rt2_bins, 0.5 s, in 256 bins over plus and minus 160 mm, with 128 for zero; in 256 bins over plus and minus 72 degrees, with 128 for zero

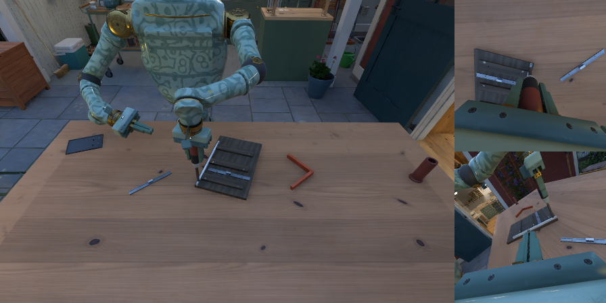R 440 -101 147, 26 94 -20, 91 -31 -27, 2. L 588 94 152, 0 0 -100, -27 -96 0, 32. Base. Camera 1119 200 690, -72 0 -69, 0 100 1

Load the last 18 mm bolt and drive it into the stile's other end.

0 131 148 133 129 102 132 254 128 128 128 128 128 128 205 128 128 128
